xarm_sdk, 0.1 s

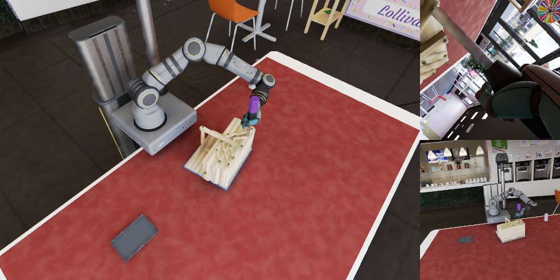R 436 148 258, -34 -93 -12, 94 -34 -8, 0, tips 31 55 85, 16 29 61, 5 28 60. Base. Camera 761 -390 946, -40 46 -79, 74 67 1
arm.set_servo_cartesian([436.2, 148.3, 258.4, -145.1, 81.6, 104.9])
arm.set_gripper_position(0)
arm.move_thumb(30.9, 54.9, 85.4)
arm.move_index(16.5, 28.6, 61.3)
arm.move_middle(4.6, 27.8, 60.5)
base.move(0.0, 0.0, 0.0)

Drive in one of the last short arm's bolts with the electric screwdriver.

arm.set_servo_cartesian([436.3, 148.4, 257.2, -143.3, 81.9, 106.6])
arm.move_thumb(28.7, 61.9, 81.2)
arm.move_index(18.4, 36.6, 43.3)
arm.move_middle(3.8, 36.9, 46.5)
base.move(0.2, -0.1, 0.0)
